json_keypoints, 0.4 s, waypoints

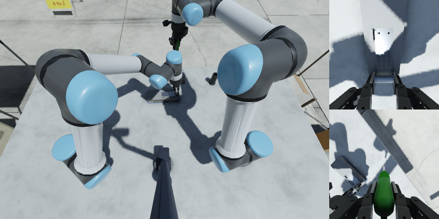R 644 -86 255, 0 0 -100, 78 -62 0, 31. L 442 -87 70, 1 -11 -99, 100 3 1, 34. Camera -96 -1 845, 46 -1 -89, -2 -100 0
{"right": {"points": [644.1, -86.0, 374.7, 624.3, -70.4, 254.6, 664.6, -102.3, 254.8]}, "left": {"points": [440.2, -73.6, 189.5, 469.0, -85.9, 70.5, 414.8, -87.7, 69.9]}}

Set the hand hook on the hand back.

{"right": {"points": [644.0, -86.1, 375.7, 628.1, -73.6, 255.6, 660.6, -99.3, 255.8]}, "left": {"points": [440.3, -72.6, 187.5, 475.1, -84.7, 68.5, 408.8, -86.8, 67.8]}}
